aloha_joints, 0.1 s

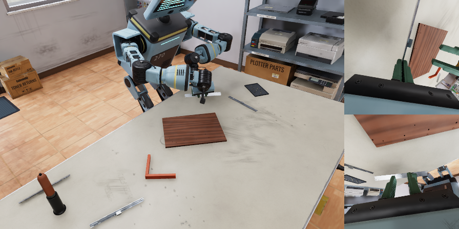R joints 119 34 -94 71 128 -87 76, 545 -152 123, -40 46 -79, -68 -73 -9, 30. L joints 111 8 -93 107 52 -70 -32, 458 -121 82, 37 -39 -84, 58 -61 54, 3. Torso joints 356. Base. Camera 1254 -1104 851, -57 57 -59, 73 68 -5
[1.943, 0.135, -1.624, 1.864, 0.915, -1.219, -0.557, 0.03, 2.079, 0.588, -1.645, 1.247, 2.228, -1.526, 1.333, 0.27, 0.356, 0.000, 0.000, 0.000]

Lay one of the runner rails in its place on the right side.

[1.897, 0.146, -1.631, 1.878, 0.729, -1.112, -0.531, 0.00, 2.033, 0.582, -1.632, 1.219, 2.299, -1.526, 1.413, 0.27, 0.355, 0.000, 0.000, 0.000]
